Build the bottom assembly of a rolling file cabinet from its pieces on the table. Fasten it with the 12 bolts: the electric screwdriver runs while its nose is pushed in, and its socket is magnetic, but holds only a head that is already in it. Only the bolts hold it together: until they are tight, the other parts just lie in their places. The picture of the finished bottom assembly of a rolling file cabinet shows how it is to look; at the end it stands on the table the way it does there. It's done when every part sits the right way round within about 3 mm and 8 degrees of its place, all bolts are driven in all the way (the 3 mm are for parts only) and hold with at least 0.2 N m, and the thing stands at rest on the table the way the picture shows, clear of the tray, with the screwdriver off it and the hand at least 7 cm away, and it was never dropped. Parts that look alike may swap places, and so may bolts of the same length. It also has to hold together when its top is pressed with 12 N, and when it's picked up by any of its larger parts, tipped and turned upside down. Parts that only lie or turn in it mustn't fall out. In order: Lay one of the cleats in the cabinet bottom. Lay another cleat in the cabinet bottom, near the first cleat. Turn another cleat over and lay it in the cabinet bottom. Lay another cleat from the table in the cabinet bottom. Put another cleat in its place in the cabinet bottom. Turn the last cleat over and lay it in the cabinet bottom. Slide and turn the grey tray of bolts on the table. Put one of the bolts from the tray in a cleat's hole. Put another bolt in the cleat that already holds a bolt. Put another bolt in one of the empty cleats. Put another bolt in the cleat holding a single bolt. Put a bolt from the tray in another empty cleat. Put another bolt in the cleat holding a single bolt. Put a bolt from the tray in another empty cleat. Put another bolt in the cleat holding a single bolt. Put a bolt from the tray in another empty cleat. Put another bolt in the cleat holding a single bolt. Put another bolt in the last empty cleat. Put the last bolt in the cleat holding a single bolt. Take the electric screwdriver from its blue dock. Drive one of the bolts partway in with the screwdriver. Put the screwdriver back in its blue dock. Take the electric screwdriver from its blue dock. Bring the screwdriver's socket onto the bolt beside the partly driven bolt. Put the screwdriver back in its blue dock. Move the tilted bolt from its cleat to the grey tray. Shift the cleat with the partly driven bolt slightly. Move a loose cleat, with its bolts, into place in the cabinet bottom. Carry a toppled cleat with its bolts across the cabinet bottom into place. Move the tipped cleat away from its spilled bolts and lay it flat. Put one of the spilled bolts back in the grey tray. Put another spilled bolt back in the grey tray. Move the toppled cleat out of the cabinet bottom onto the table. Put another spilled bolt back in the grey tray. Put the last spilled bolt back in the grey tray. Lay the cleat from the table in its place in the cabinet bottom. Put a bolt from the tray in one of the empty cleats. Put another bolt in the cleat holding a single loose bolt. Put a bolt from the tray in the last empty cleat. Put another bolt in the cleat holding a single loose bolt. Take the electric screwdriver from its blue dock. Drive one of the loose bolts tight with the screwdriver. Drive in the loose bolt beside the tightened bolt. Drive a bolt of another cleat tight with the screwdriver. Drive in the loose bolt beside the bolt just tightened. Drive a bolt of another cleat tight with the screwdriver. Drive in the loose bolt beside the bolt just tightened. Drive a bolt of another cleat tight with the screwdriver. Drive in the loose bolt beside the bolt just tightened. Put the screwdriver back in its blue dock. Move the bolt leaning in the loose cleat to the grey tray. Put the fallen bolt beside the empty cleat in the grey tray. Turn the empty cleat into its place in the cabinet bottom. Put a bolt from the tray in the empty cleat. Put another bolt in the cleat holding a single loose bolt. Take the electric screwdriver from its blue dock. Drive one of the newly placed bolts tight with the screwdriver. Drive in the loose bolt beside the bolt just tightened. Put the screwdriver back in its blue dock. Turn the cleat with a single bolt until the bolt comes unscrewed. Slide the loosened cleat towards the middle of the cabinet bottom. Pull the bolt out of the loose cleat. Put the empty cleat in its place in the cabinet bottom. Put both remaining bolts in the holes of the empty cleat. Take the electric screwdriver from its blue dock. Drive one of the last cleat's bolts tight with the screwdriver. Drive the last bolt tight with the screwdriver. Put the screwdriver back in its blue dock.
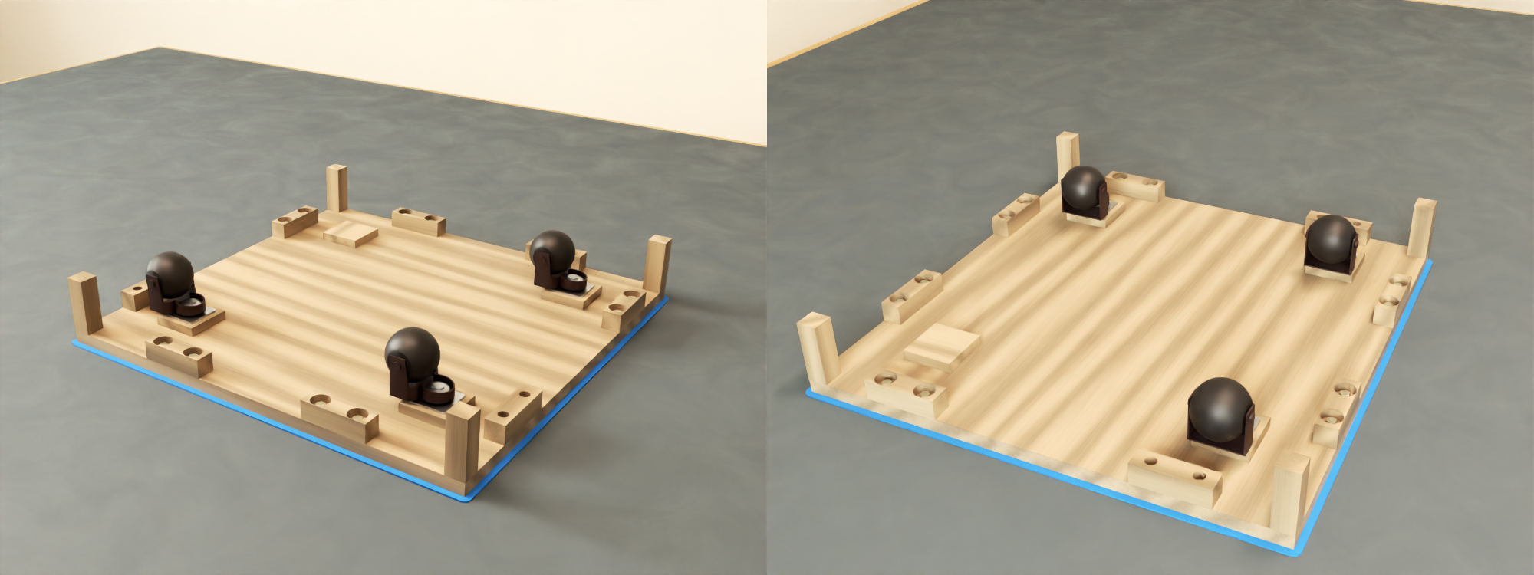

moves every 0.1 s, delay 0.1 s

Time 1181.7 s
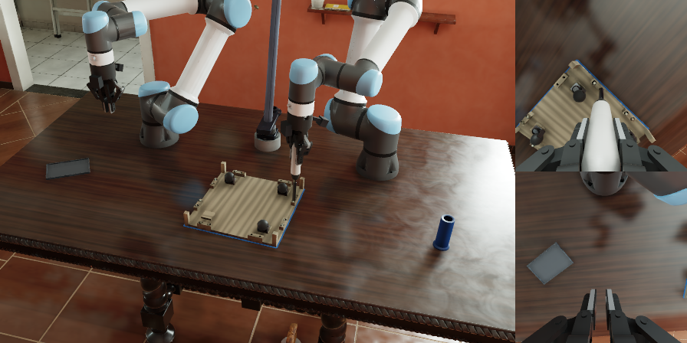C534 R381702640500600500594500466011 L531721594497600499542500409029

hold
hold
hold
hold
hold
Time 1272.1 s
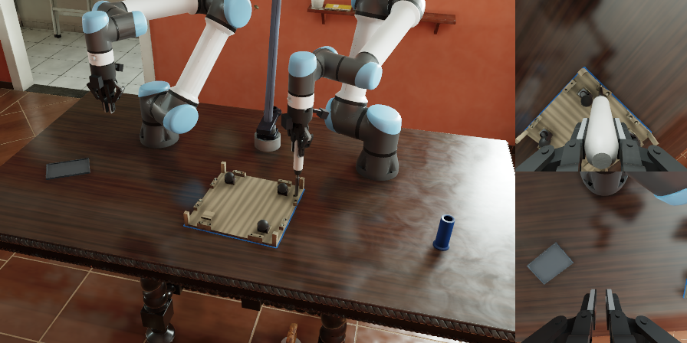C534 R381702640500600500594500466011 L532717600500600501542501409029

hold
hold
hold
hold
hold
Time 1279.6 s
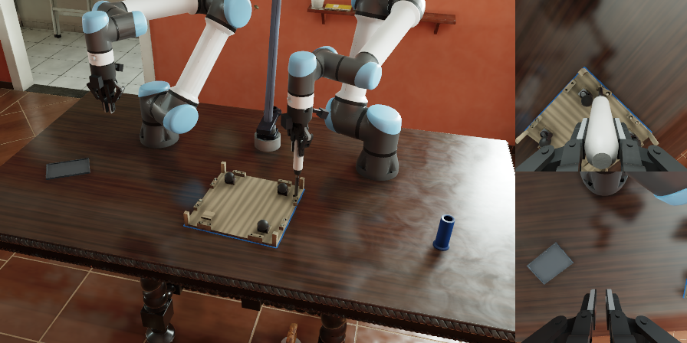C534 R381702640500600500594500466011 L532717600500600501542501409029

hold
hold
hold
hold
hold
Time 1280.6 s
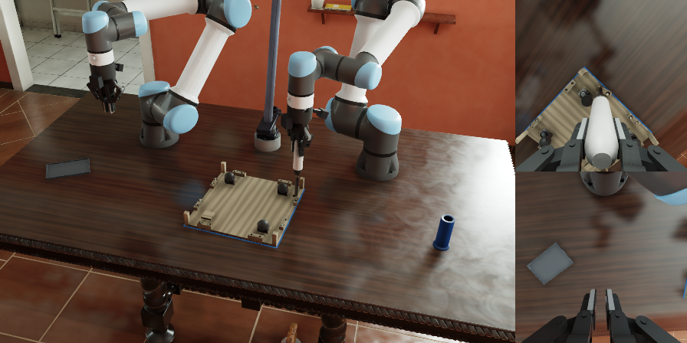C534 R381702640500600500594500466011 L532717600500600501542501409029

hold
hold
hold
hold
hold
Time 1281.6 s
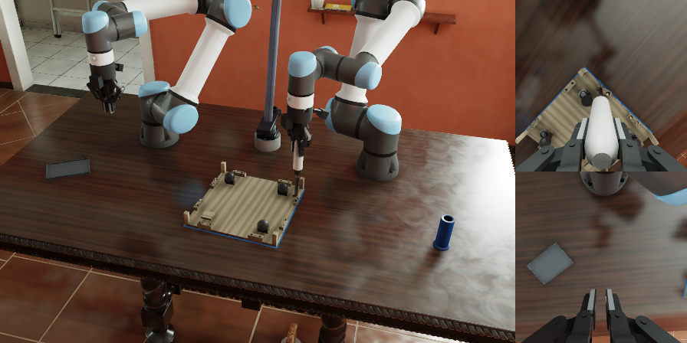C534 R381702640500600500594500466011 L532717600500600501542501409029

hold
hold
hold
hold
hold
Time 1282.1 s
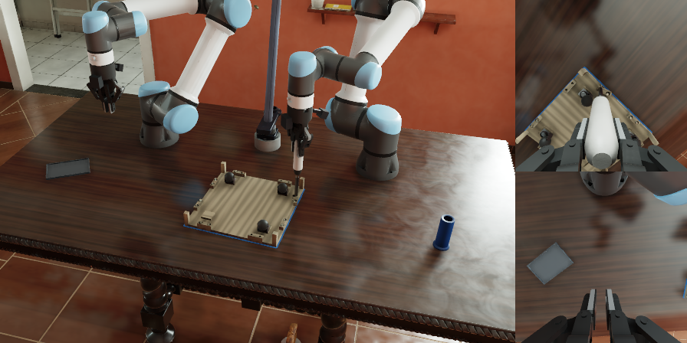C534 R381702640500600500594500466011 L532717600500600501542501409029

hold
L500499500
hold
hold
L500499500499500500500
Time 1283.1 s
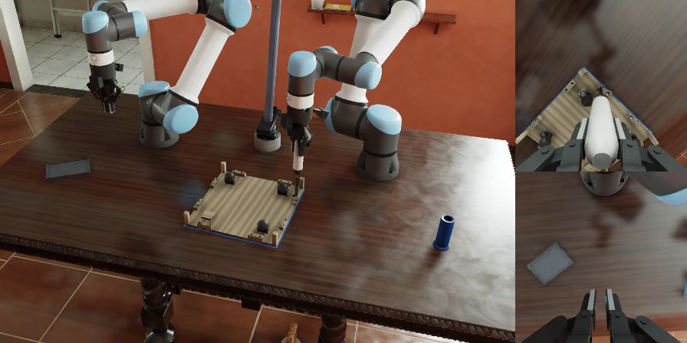C534 R381702640500600500594500466011 L532717600500600501542500409029

hold
hold
hold
hold
hold
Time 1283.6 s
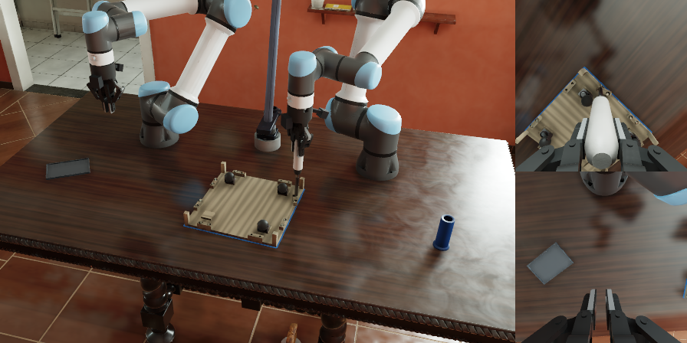C534 R381702640500600500594500466011 L532717600500600501542500409029

hold
hold
hold
hold
hold
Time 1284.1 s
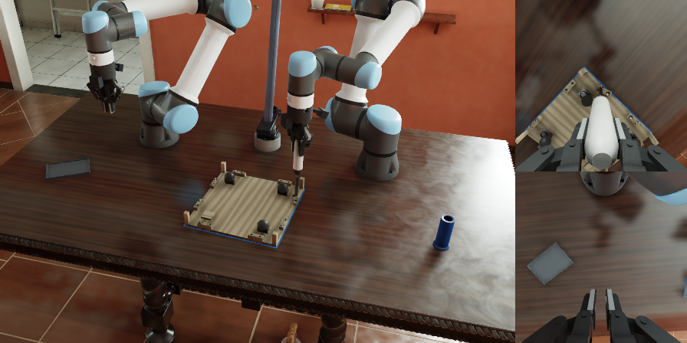C534 R381702640500600500594500466011 L532717600500600501542500409029

hold
hold
hold
hold
hold
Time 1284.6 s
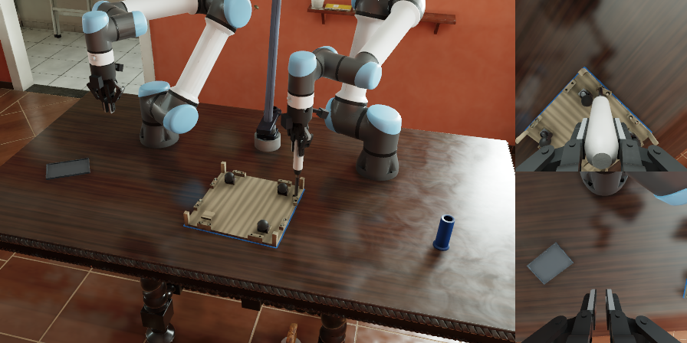C534 R381702640500600500594500466011 L532717600500600501542500409029

hold
hold
hold
hold
hold
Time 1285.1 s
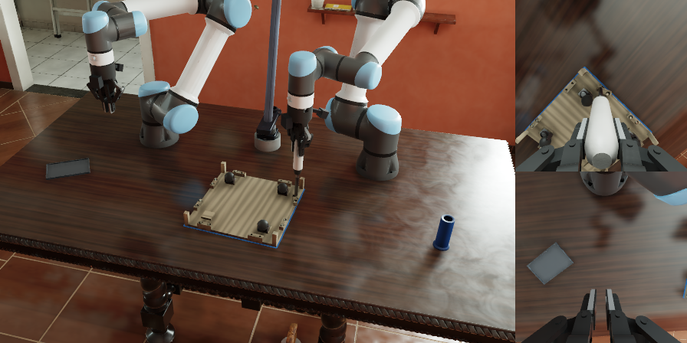C534 R381702640500600500594500466011 L532717600500600501542500409029

hold
hold
hold
hold
hold
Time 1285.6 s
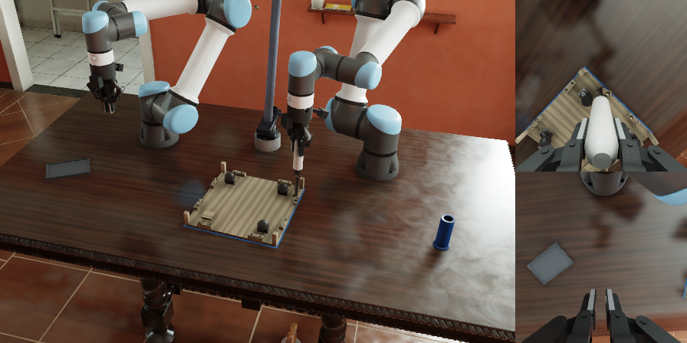C534 R381702640500600500594500466011 L532717600500600501542500409029

hold
hold
hold
hold
hold
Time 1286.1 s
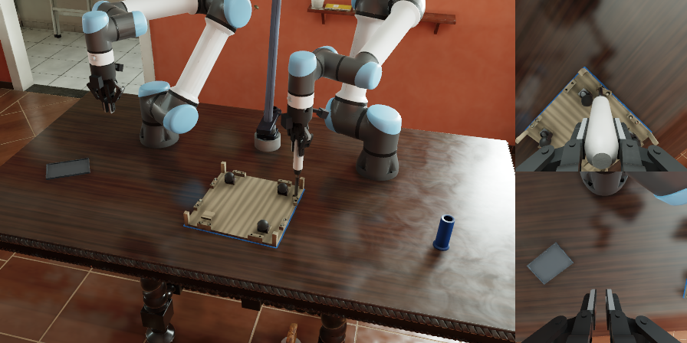C534 R381702640500600500594500466011 L532717600500600501542500409029

hold
hold
hold
hold
hold
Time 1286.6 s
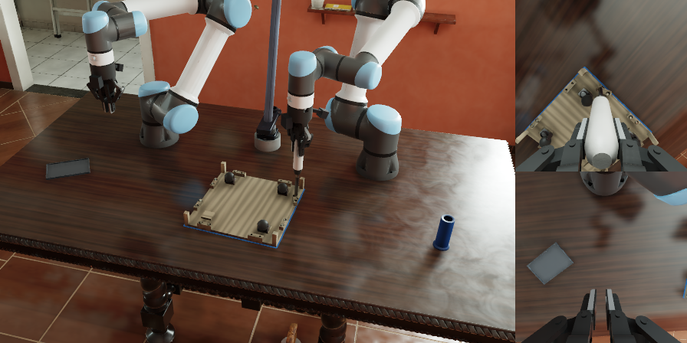C534 R381702640500600500594500466011 L532717600500600501542500409029

hold
hold
hold
hold
hold
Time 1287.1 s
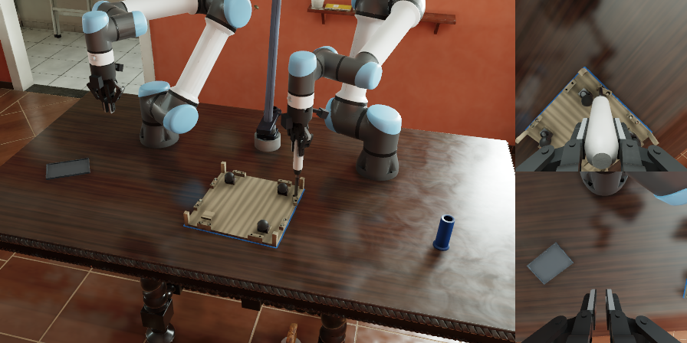C534 R381702640500600500594500466011 L532717600500600501542501409029

hold
L500500500
hold
hold
hold
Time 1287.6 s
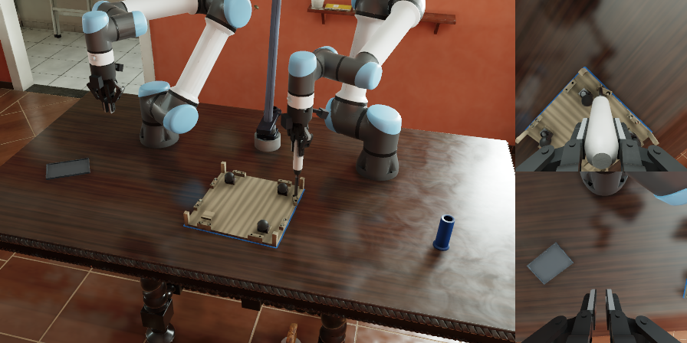C534 R381702640500600500594500466011 L532717600500600501542501409029

hold
hold
hold
hold
hold
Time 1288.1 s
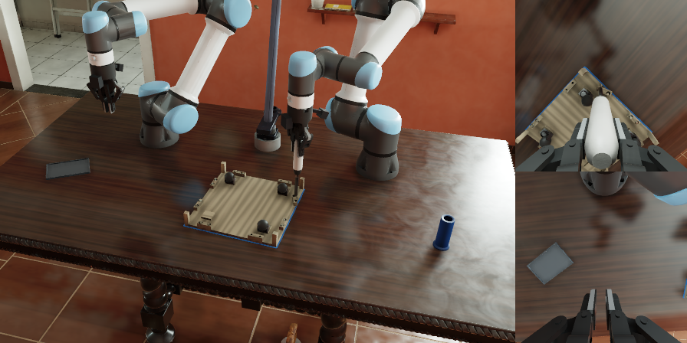C534 R381702640500600500594500466011 L532717600500600501542500409029

hold
hold
hold
hold
hold
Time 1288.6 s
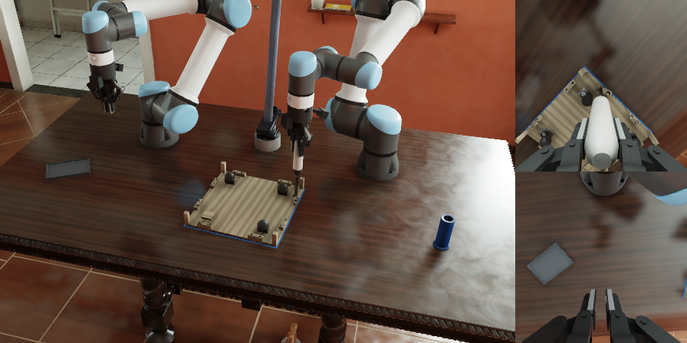C534 R381702640500600500594500466011 L532717600500600501542500409029

hold
hold
hold
hold
hold
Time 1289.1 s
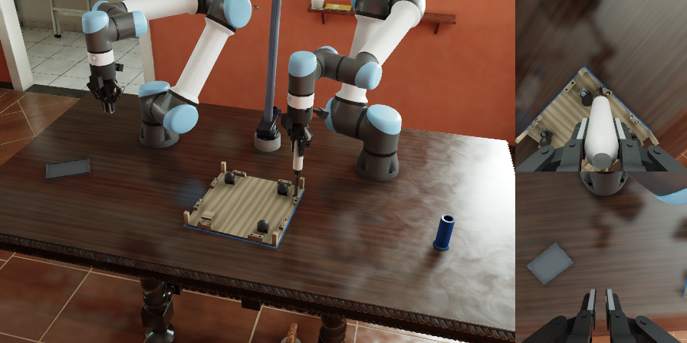C534 R381702640500600500594500466011 L532717600500600501542501409029

hold
hold
hold
hold
hold
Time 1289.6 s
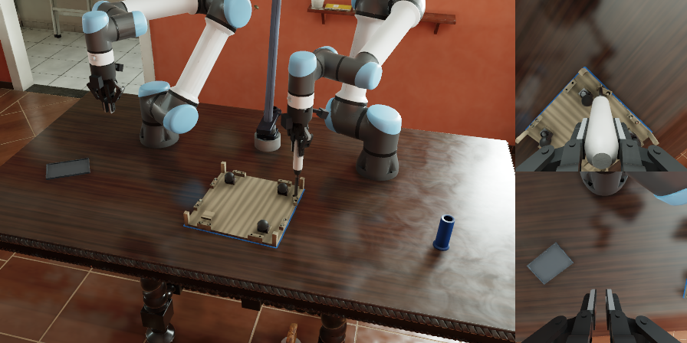C534 R381702640500600500594500466011 L532717600500600501542500409029

hold
hold
hold
hold
hold
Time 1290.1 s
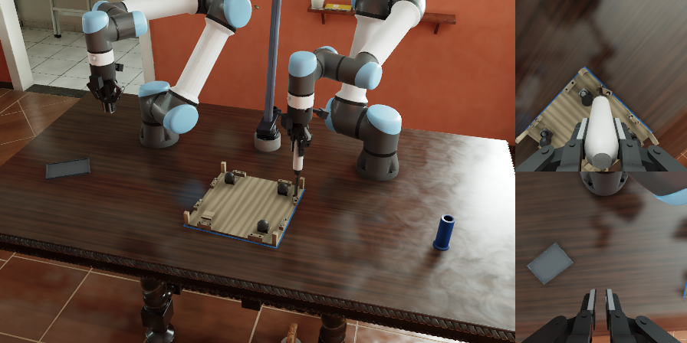C534 R381702640500600500594500466011 L532717600500600501542501409029

hold
hold
hold
hold
hold
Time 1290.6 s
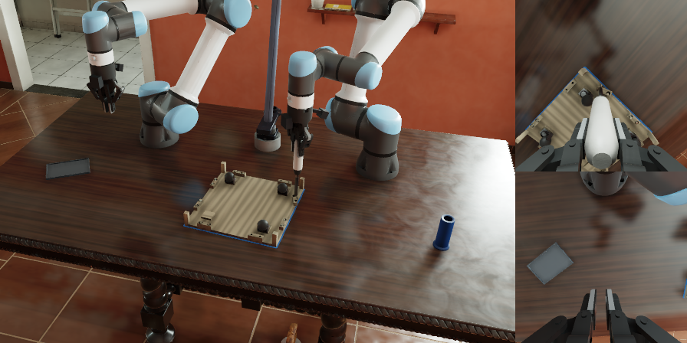C534 R381702640500600500594500466011 L532717600500600501542501409029

hold
hold
hold
hold
hold
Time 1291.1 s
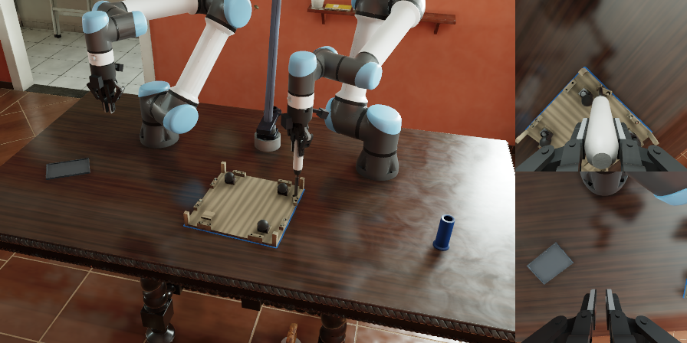C534 R381702640500600500594500466011 L532717600500600501542501409029

hold
hold
hold
hold
hold
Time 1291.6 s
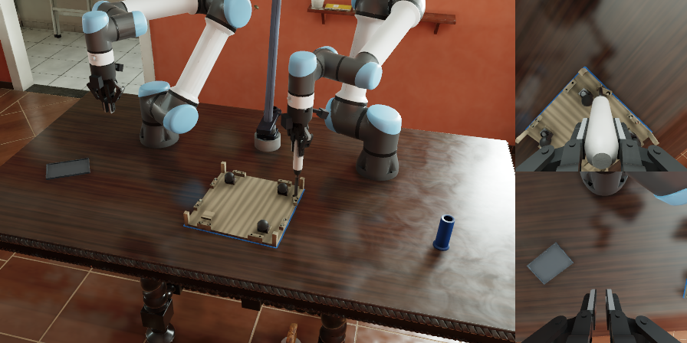C534 R381702640500600500594500466011 L532717600500600501542501409029

hold
hold
hold
hold
hold
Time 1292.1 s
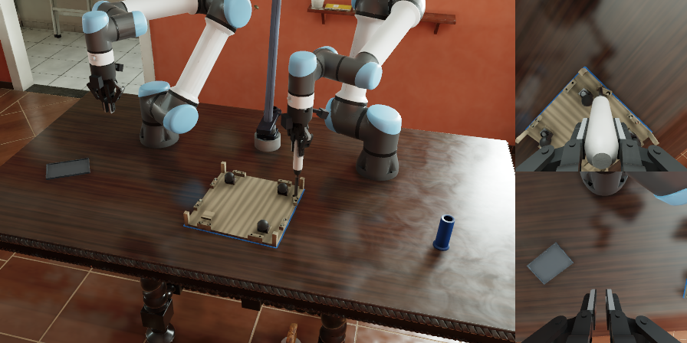C534 R381702640500600500594500466011 L532717600500600501542501409029

hold
hold
hold
hold
hold
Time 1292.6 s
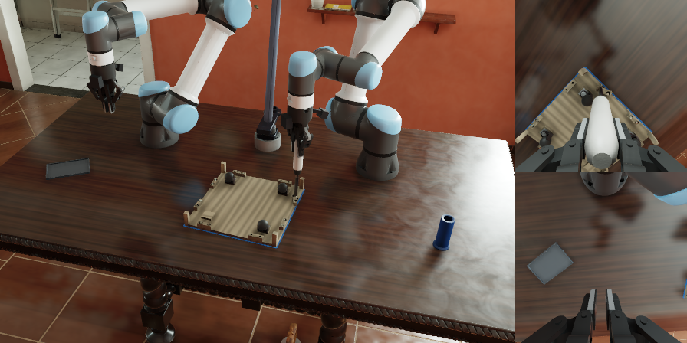C534 R381702640500600500594500466011 L532717600500600501542501409029

hold
hold
hold
hold
hold
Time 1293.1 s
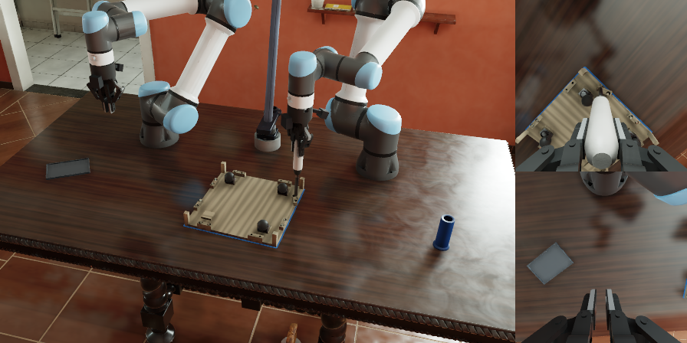C534 R381702640500600500594500466011 L532717600500600501542501409029

hold
hold
hold
hold
hold
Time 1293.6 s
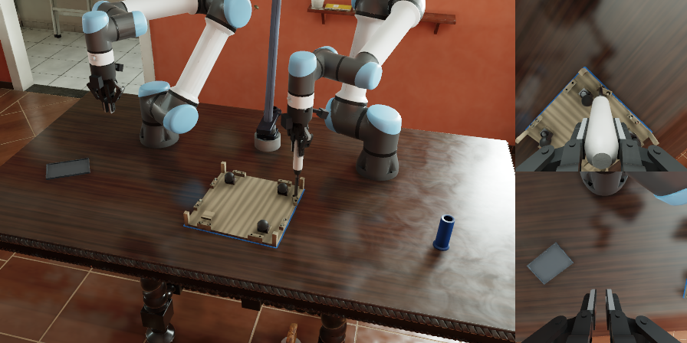C534 R381702640500600500594500466011 L532717600500600501542501409029

hold
hold
hold
hold
hold
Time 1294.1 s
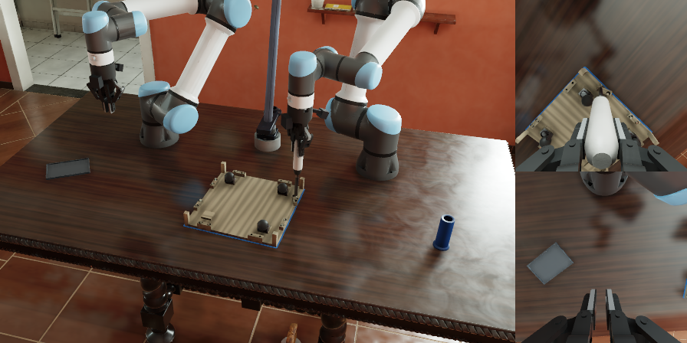C534 R381702640500600500594500466011 L532717600500600501542501409029

hold
hold
hold
hold
hold
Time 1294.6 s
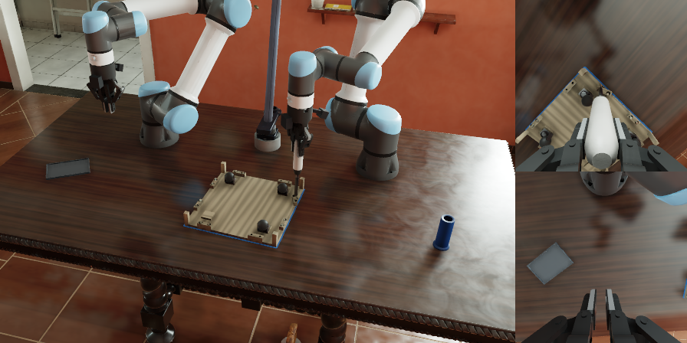C534 R381702640500600500594500466011 L532717600500600501542501409029

hold
hold
hold
hold
hold
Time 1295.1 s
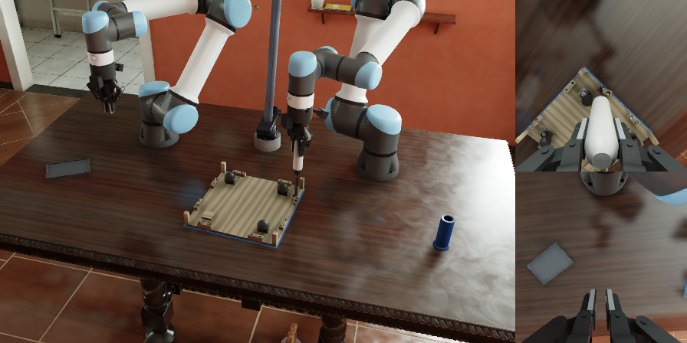C534 R381702640500600500594500466011 L532717600500600501542500409029

hold
hold
hold
hold
hold
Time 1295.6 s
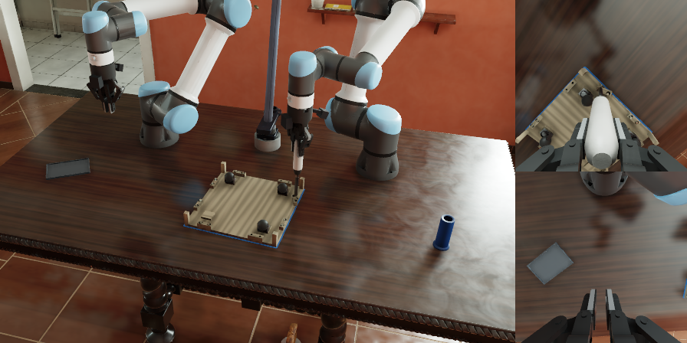C534 R381702640500600500594500466011 L532717600500600501542501409029

hold
hold
hold
hold
hold
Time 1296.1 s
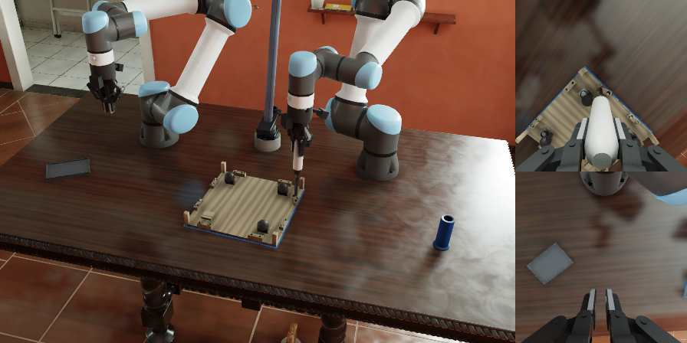C534 R381702640500600500594500466011 L532717600500600501542501409029

hold
hold
hold
hold
hold
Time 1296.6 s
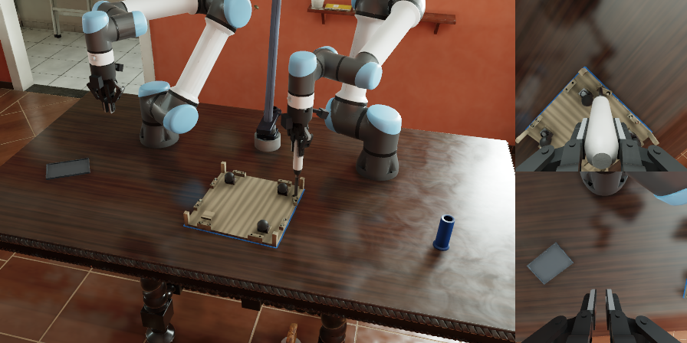C534 R381702640500600500594500466011 L532717600500600501542501409029

hold
hold
hold
hold
hold
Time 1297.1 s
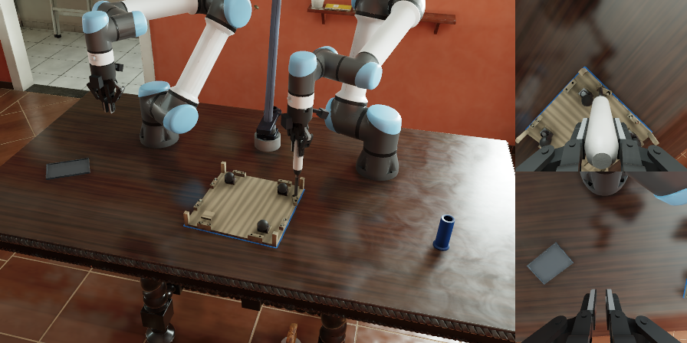C534 R381702640500600500594500466011 L532717600500600501542501409029

hold
hold
hold
hold
hold
